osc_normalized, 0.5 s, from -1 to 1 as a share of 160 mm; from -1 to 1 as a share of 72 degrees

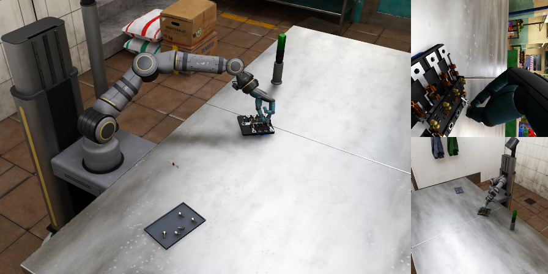R 519 371 48, 33 -46 -82, 82 57 1, 0, tips 13 32 104, 14 46 105, 5 37 60. Base. Camera 998 -835 949, -41 68 -61, 85 52 1

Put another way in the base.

[-0.004, -0.001, -0.041, -0.019, -0.033, 0.018, 1.00, 0.000, 0.000, 0.000, 0.000, 0.000, 0.000, 0.000, 0.000, 0.000, 0.000, 0.000, 0.000]
